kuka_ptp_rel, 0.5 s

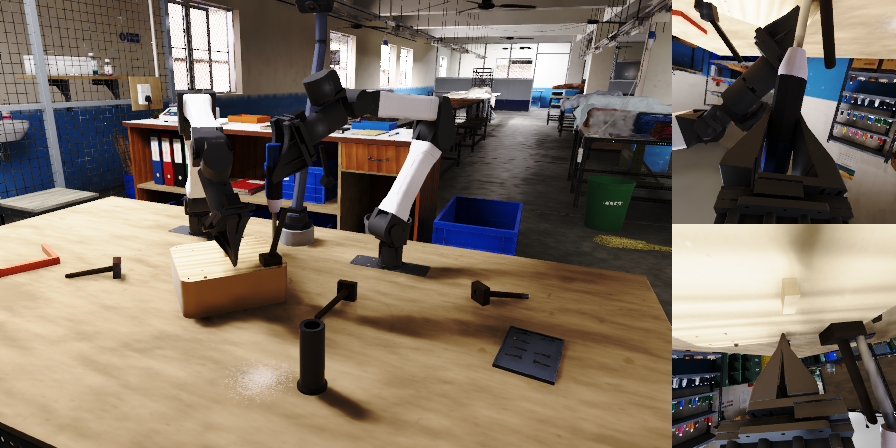R joints 45 25 85 33 80 -14, 395 63 853, 29 54 -79, -88 47 0, 0. L joints 33 -32 118 30 89 1, 325 120 1024, 74 -52 -43, 56 83 -2, 34. Camera 1135 604 1220, -88 -37 -30, -39 92 2

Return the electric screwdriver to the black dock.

R: PTP_REL {A1 0.01, A2 -0.23, A3 0.46, A4 -0.49, A5 0.01, A6 0.00}
L: PTP_REL {A1 0.00, A2 0.30, A3 -2.18, A4 0.48, A5 -0.08, A6 -0.10}
L: GRIP(23.5)
